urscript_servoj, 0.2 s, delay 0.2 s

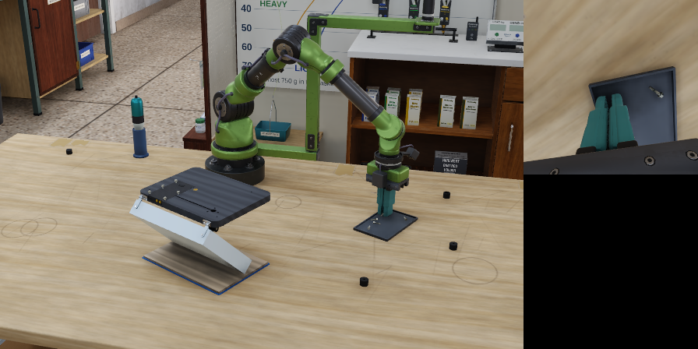R joints -53 44 27 94 -40 56 102, 146 441 17, 0 0 -100, 45 89 0, 6. Camera 1824 575 840, -88 -24 -40, -26 97 -1
servoj([-0.9176, 0.7668, 0.4679, 1.6368, -0.6981, 0.9829, 1.7734])
rq_move(238)

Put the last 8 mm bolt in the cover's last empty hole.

servoj([-0.8984, 0.7825, 0.4940, 1.6057, -0.7280, 1.0151, 1.7662])
rq_move(254)
